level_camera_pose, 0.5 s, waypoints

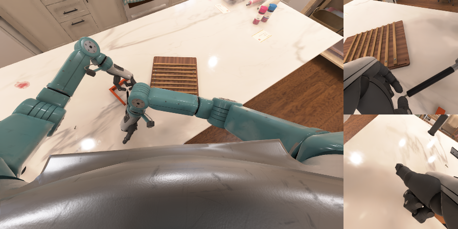R -160 529 131, 19 98 -11, -95 15 -29, 0, tips 65 95 79, 22 38 60, 5 36 57. L -226 502 334, -7 93 -36, -94 -18 -29, 2, tips 17 -34 106, 18 -60 108, 6 -43 74. Base. Head -4 68. Camera 549, 0 93 38, 100 0 0
R460632283519598489405515471000t500500500i500500500m500500500 L443625334493593464406482471002t500500500i500500500m500500500 B500500500 E500500

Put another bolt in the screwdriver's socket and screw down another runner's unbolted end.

R462629276515598484404511475000t498501500i500502499m500503498 L442625333493593465406482471002t500501500
